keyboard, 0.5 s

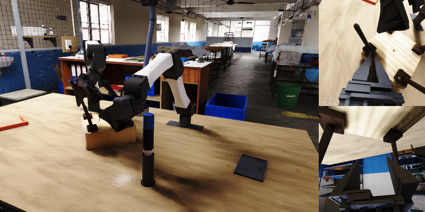R -317 294 909, -41 77 -49, 81 6 -58, 74. L -229 305 834, -72 57 39, 51 6 86, 6. Camera 1220, 0 30 95, 100 -2 0

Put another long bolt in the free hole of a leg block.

L> a17 f20 w4 i1 j1 x6
